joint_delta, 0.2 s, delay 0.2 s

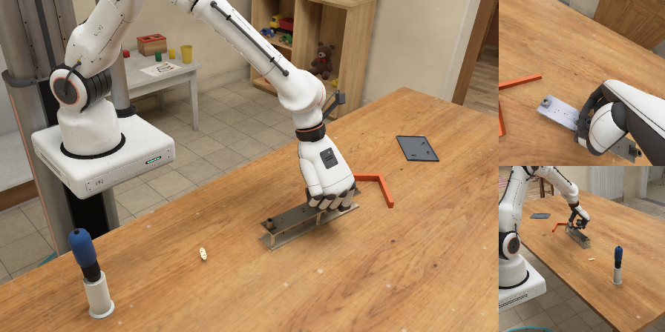R joints -28 31 97 -20 38 36, 613 319 54, -29 18 -94, 94 -12 -32, 0, tips 24 57 154, 27 76 157, 9 62 93, -14 60 83, -31 58 75. Torso joints 448. Base. Camera 1120 -405 717, -61 57 -55, 68 74 1

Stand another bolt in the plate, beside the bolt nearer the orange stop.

R498498504499496505501t500503499i500497499m500500500r500500500l500499500 B500500500
